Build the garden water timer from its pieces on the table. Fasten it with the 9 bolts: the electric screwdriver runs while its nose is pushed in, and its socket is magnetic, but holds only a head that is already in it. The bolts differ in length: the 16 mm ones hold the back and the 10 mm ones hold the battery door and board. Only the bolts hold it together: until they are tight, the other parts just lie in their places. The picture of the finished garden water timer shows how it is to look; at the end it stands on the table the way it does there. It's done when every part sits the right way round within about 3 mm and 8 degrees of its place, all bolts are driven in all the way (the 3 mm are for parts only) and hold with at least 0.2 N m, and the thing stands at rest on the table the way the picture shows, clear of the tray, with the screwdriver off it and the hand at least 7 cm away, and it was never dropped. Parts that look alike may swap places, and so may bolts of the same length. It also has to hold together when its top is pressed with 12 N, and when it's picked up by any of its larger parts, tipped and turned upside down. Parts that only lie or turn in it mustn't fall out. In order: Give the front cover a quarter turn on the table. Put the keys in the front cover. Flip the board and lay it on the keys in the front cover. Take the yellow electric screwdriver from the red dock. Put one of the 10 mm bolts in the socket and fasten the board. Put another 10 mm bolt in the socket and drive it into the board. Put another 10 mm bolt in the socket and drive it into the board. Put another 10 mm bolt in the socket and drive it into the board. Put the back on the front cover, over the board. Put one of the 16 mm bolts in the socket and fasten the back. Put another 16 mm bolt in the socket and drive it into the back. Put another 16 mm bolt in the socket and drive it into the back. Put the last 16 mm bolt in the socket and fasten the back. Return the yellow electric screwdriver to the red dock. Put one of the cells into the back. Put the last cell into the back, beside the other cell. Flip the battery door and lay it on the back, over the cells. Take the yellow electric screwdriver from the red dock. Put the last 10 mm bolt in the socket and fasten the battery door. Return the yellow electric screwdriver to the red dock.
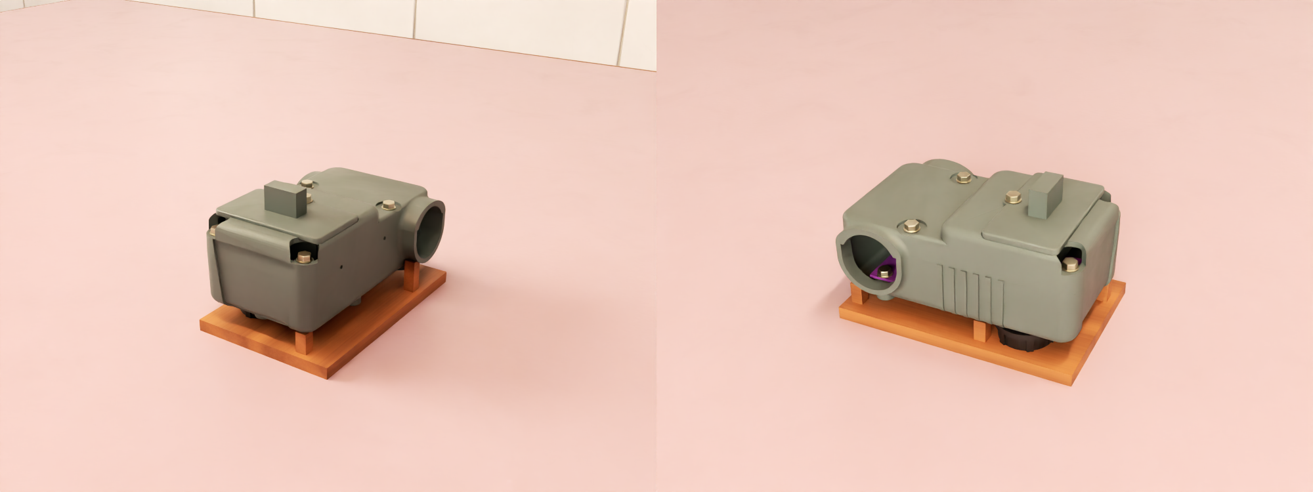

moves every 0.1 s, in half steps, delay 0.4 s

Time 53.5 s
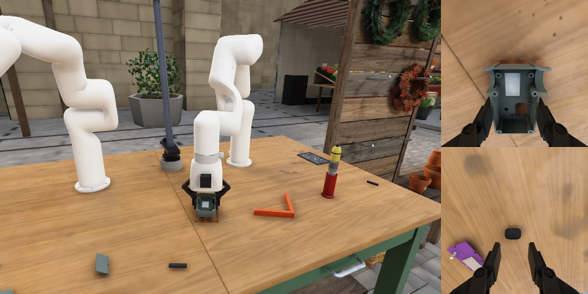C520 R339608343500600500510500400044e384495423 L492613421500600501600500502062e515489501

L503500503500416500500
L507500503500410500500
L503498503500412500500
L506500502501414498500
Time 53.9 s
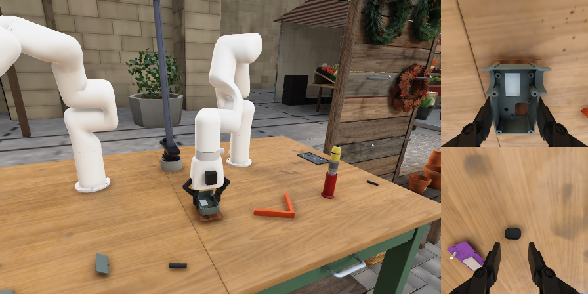C520 R339608343500600500510500400044e384495423 L493612421499600500593500536062e514488503

L506500502500418500500
L504500500500434500500
L504502500500452500500
L500506500500474500500e487504501
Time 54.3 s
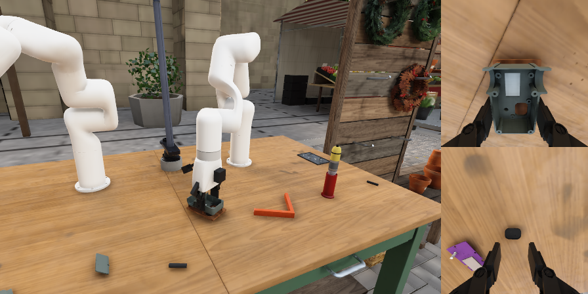C520 R339608343500600500510500400044e384495423 L494612422500600500552500585062e513488504

L502510501500490500500
L499510502
L500510500
hold
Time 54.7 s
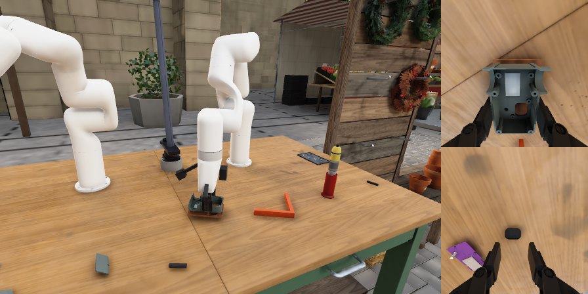C520 R339608343500600500510500400044e384495423 L495612422500600500510500599062e512488504

hold
hold
hold
hold
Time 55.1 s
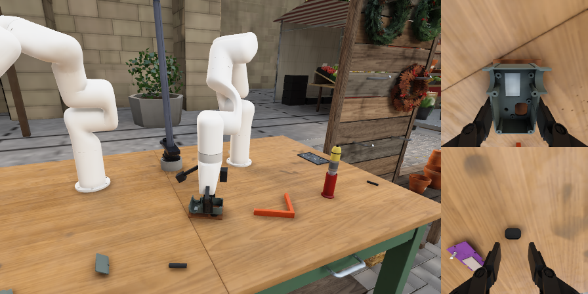C520 R339608343500600500510500400044e384495423 L495614422500600500508500600062e510489504

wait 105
R502506501 L499504502501500498518
R507516503500502500500
R513530505
R516536504 L501504503500500500500
R510538507
R501528503
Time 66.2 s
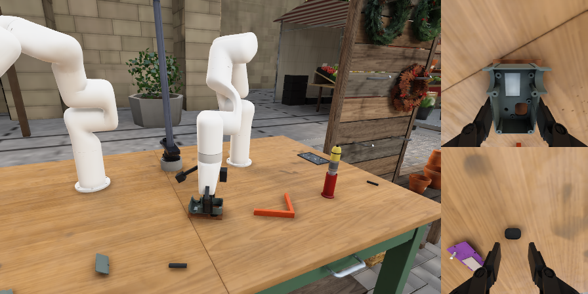C520 R339608343500600500510500400044e384495423 L494614422500600500508500600062e510489504

R498518499 L501490498
R499512497 L499474497
R501508498 L502454496
L509442499
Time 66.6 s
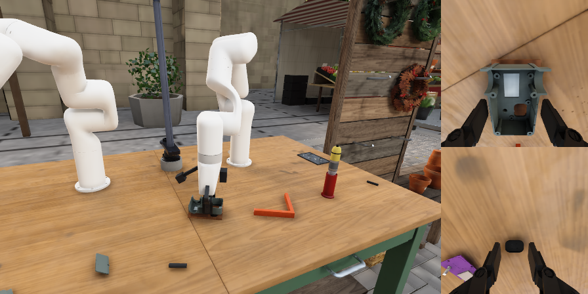C520 R342615344500600500509500400044e385497421 L495614422500600500508500600080e510489503

R502502501500500500481 L528434496
L546430494
R500500500 L571434491
L587444494
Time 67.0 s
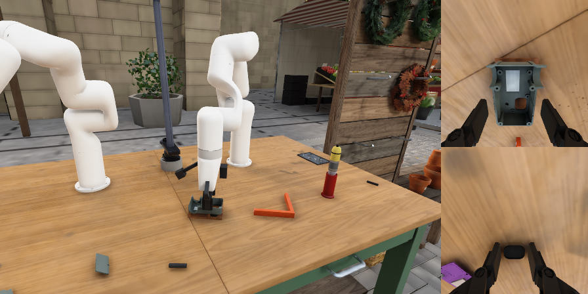C520 R342619344500600500509500400044e385498419 L495609422500600500508500600080e512488506

L601456497
L603470502
L600490510
L600506514
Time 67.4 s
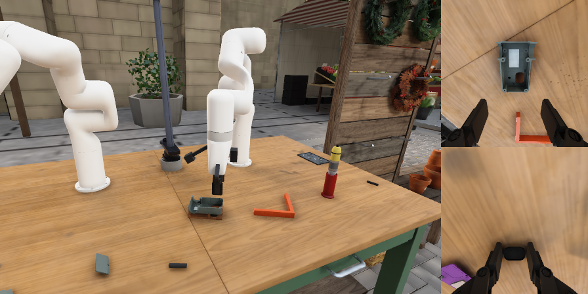C520 R342619344500600500509500400035e385498419 L504595421500600499508501600080e520484513

L596522519
L595532523
L590542523
L582550522
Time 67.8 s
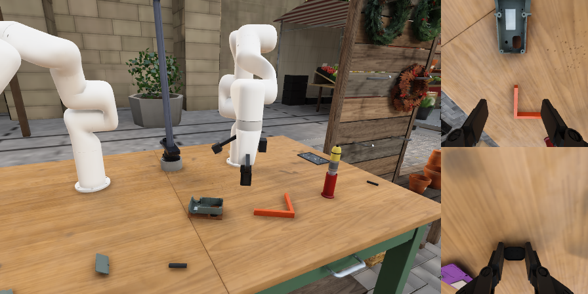C520 R342619344500600500509500400033e385498419 L526588421500600499508501600080e528482518

L568546518
L546534515
L525520508
L509508504
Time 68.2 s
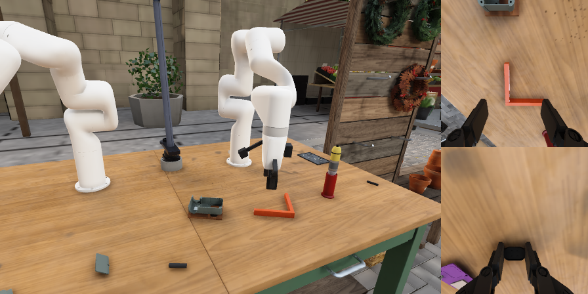C520 R342619344500600500509500400033e385498419 L546595426500600500508500600080e530482517

hold
hold
hold
hold
